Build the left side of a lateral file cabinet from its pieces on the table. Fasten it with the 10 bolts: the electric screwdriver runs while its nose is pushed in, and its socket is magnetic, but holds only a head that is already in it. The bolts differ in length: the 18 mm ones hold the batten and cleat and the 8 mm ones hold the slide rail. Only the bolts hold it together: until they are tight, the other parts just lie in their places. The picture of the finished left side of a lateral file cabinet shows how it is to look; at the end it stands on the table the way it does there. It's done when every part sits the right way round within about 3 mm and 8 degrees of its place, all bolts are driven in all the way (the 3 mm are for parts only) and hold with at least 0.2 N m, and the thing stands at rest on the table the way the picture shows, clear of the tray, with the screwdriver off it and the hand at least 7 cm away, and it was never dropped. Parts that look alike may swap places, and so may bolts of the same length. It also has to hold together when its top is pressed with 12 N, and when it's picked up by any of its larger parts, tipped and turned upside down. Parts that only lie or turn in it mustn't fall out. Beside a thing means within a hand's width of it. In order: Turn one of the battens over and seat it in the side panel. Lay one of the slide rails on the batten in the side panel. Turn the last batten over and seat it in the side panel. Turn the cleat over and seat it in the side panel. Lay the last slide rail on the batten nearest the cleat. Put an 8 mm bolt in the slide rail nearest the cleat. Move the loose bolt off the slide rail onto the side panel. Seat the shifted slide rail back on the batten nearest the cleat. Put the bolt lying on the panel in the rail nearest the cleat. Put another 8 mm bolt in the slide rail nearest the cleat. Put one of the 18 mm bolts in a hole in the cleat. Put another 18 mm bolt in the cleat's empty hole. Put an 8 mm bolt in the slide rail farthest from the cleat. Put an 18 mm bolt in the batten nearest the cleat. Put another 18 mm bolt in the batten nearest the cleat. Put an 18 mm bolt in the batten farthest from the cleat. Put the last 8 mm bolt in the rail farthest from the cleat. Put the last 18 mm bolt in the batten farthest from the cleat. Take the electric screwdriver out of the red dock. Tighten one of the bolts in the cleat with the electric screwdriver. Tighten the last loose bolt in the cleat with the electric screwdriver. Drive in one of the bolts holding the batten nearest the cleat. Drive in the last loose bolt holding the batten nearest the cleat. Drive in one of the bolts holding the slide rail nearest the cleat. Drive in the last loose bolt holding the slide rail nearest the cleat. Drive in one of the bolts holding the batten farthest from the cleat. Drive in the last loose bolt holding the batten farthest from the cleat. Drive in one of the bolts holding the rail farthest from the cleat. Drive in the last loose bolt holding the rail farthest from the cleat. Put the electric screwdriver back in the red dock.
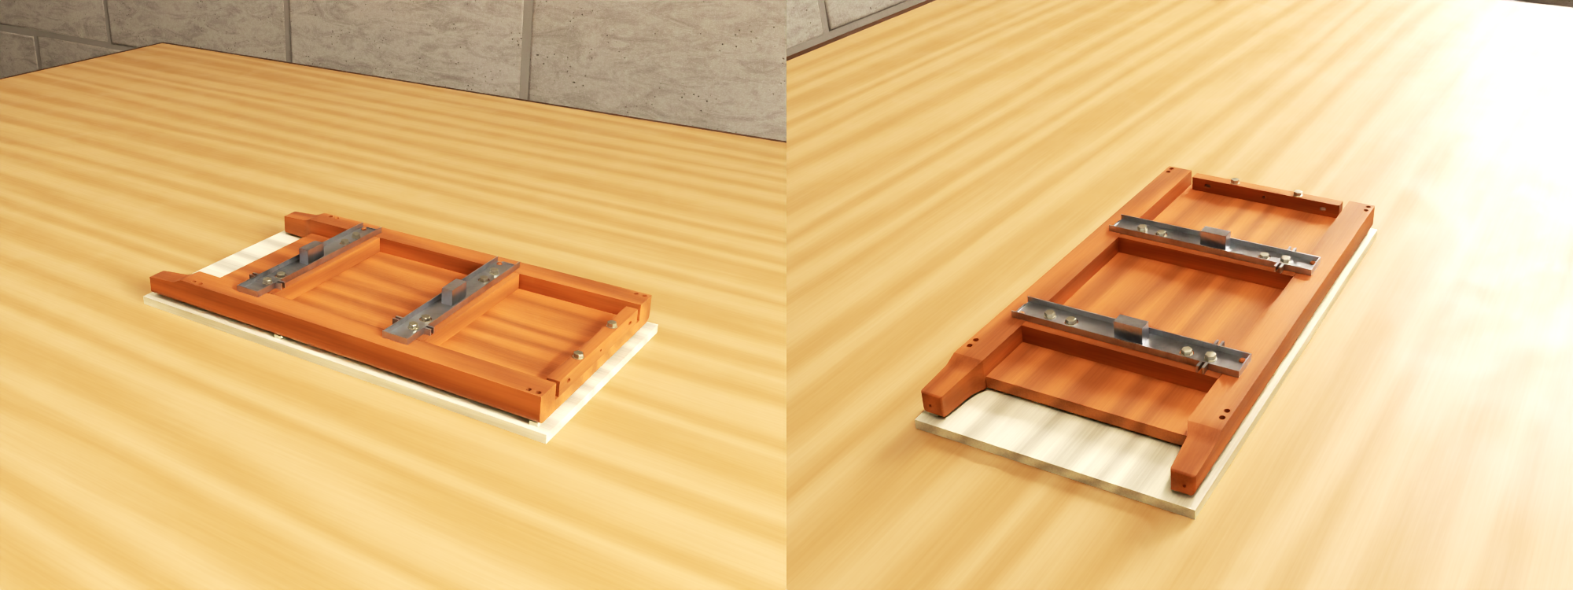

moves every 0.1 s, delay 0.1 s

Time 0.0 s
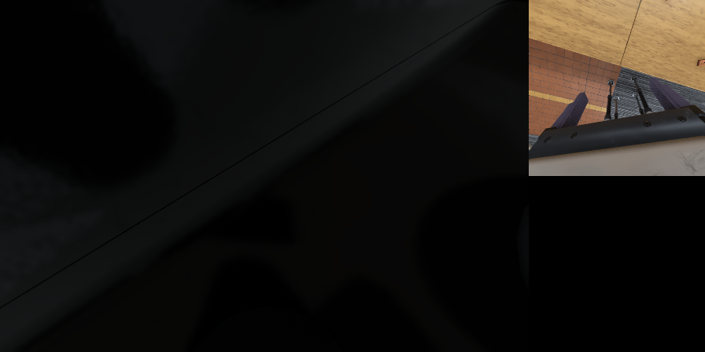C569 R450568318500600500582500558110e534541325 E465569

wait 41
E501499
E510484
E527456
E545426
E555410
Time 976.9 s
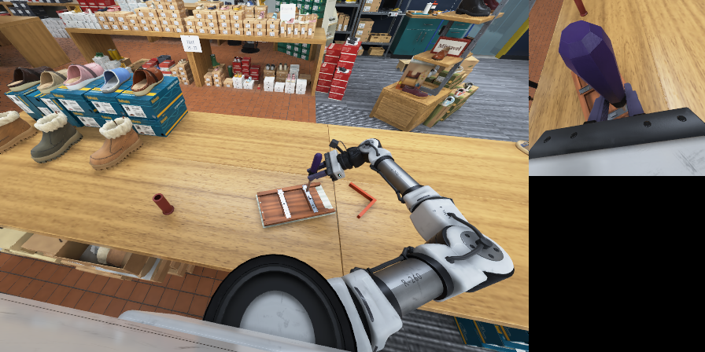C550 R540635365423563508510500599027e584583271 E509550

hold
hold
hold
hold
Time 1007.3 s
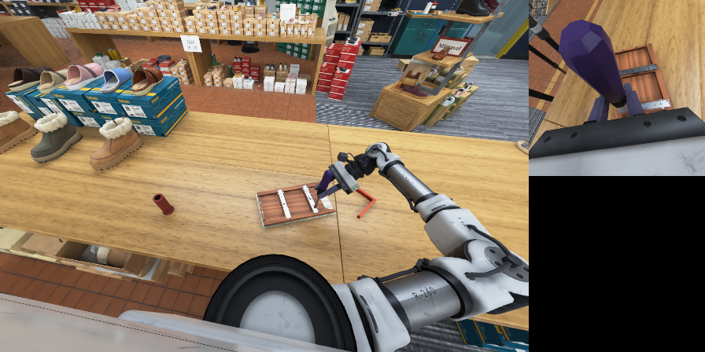C550 R544634342426565482476500597027e586580264 E509550

R499500500
R500501500
hold
hold
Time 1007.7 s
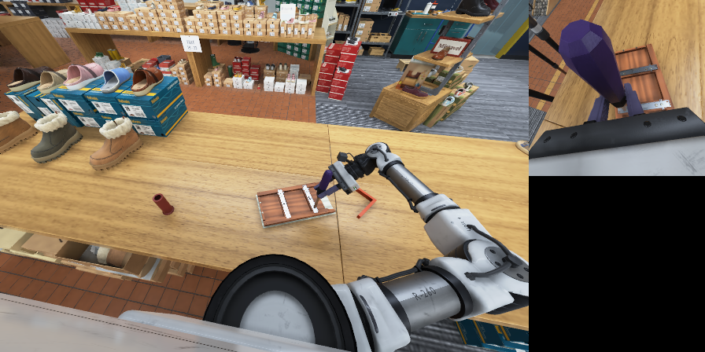C550 R544634342426565481476500597027e586580264 E509550

R500501500
R500502500
R500503500
R500504500
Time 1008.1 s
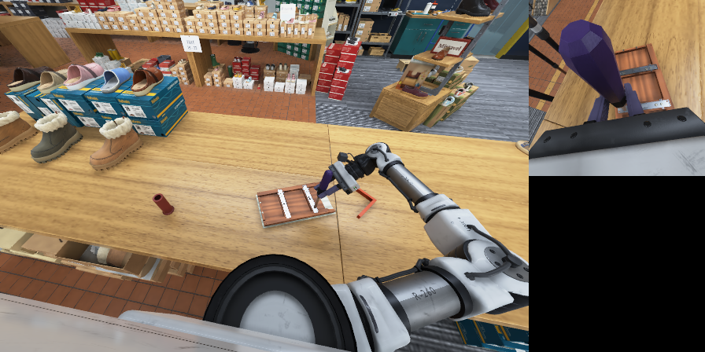C550 R544634342426565482476500597027e586580264 E509550

R500504500
R500504500
R500504500
R501504501
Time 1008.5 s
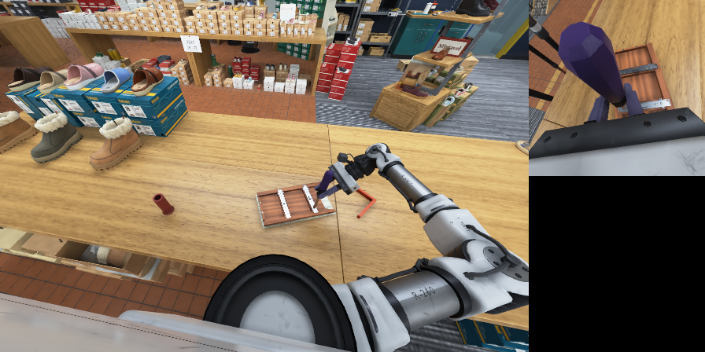C550 R544635342426564481475500597027e586581264 E509550

hold
hold
R501504500
hold
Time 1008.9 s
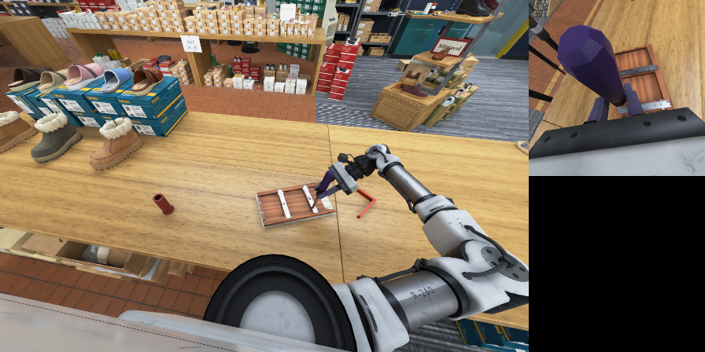C550 R544635342425564482475499597027e586582264 E509550

hold
hold
hold
hold
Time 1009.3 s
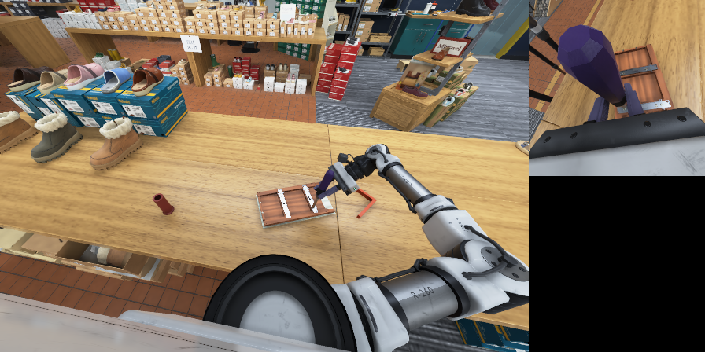C550 R544635342425564481475499597027e586582264 E509550

hold
R501501500
R501499500
R501499500
